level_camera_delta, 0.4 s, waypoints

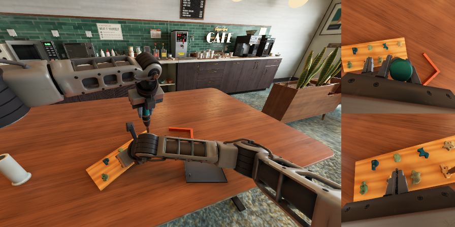R -180 397 337, -55 71 45, 64 0 77, 2. L -103 246 419, -20 91 36, 86 -1 51, 32. Base. Head -10 31. Camera 429, 0 51 86, 100 0 0

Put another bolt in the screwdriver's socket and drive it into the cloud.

R502517499500500500503 L500499500500500500490 B500500500
